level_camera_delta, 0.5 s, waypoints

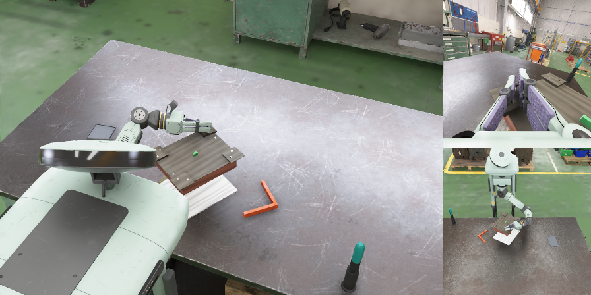R -70 1229 1413, 99 12 -5, -3 -19 -98, 5. Base. Camera 1448, -1 69 73, 100 1 0

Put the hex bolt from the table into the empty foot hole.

R501500501500500500495 B500500500
